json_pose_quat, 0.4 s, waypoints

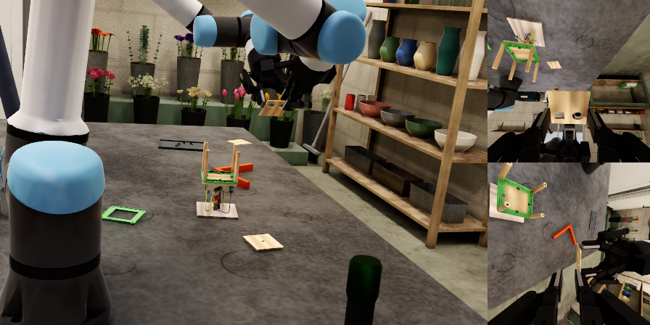R 520 -35 261, 0 74 -67, 0 67 74, 19. L 519 51 241, -3 -83 -55, 100 -2 -3, 54. Camera 67 -1169 439, 30 92 -26, 95 -28 10
{"right": {"position": [0.520, -0.035, 0.261], "rotation": [0.001, -0.002, -0.914, -0.406], "gripper": 0.019}, "left": {"position": [0.519, 0.051, 0.241], "rotation": [0.323, 0.624, 0.623, -0.344], "gripper": 0.054}}

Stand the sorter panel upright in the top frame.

{"right": {"position": [0.519, -0.013, 0.265], "rotation": [0.001, 0.003, -0.913, -0.408], "gripper": 0.022}, "left": {"gripper": 0.051}}
